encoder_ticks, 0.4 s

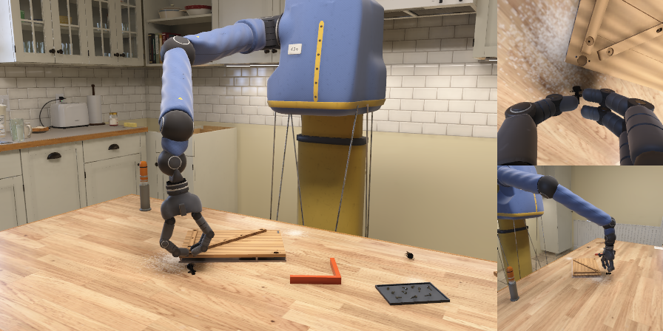R joints 81 6 -120 52 -53 19 6, 920 17 47, -5 16 -99, -73 67 15, 4, tips 0 -14 159, 15 13 161, -15 12 160. Torso joints 877. Base. Camera 1829 785 523, -83 -53 -19, -54 84 0
2966,2113,677,2640,1442,2261,2118,4,0,-14,159,15,13,161,-15,12,160,877,0,0,2048

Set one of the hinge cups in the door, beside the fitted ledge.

2982,2124,687,2667,1429,2255,2126,16,0,-20,159,15,19,161,-15,19,160,877,0,0,2048
